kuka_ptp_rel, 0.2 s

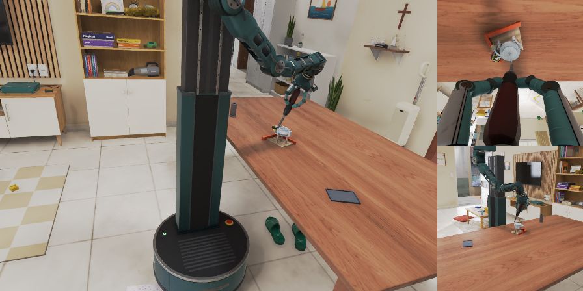R joints -101 43 58 33 -92 142, -80 458 222, 0 -37 -93, 86 -48 19, 25, tips 0 -23 150, 17 10 149, -18 10 148. Torso joints 789. Base. Camera 1091 -374 627, -84 33 -44, 33 94 8

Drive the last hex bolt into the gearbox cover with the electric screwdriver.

PTP_REL {A1 0.07, A2 -0.05, A3 1.58, A4 0.05, A5 -1.30, A6 0.74}
GRIP(10.5)
